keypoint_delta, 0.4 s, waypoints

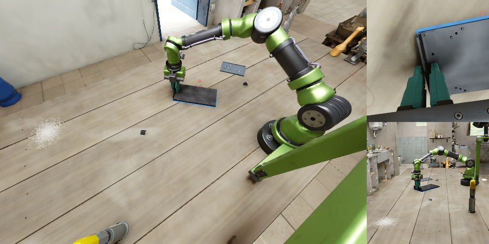R -41 500 512, 0 100 -1, 98 0 -20, 12. Camera 531, 0 85 52, 100 0 0

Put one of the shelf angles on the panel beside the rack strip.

R500481500
